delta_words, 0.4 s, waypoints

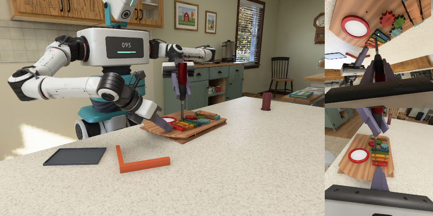R 15 243 677, 59 64 50, 65 0 -76, 0. L 74 140 747, 7 58 -81, 100 0 9, 29. Base. Camera 283, 0 25 97, 100 2 0

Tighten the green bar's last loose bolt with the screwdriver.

R left 1 down 3 tipaway 0 open 1 L down 4 close 29 B500500500
